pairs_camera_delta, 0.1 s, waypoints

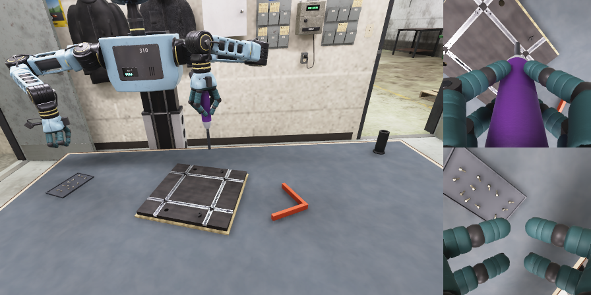R -643 -1 949, 5 88 48, -32 -44 84, 11, tips 19 -13 109, 19 14 109, -19 14 109, -19 -15 109. L -55 -128 818, 6 89 46, 85 -29 44, 11, tips 19 13 129, 19 -13 129, -19 -12 130, -19 12 129. Base. Camera 548, -5 -89 -46

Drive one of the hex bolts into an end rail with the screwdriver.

R: position x=+4 y=+15 z=+13 rotation rx=+1.1 ry=+15.7 rz=+8.8 grip=-3 thumb thumb_x=+0 thumb_y=+2 thumb_z=-1 index index_x=+0 index_y=-4 index_z=-2 middle middle_x=+0 middle_y=-4 middle_z=-2 ring ring_x=+0 ring_y=+4 ring_z=-2 | L: position x=-47 y=+7 z=-3 rotation rx=-0.1 ry=-0.1 rz=+0.2 grip=-11 thumb thumb_x=-1 thumb_y=-11 thumb_z=-5 index index_x=+3 index_y=+18 index_z=-9 middle middle_x=+3 middle_y=+15 middle_z=-6 ring ring_x=+3 ring_y=-16 ring_z=-8 | base forward=+0 left=-1 turn_left=+0.0
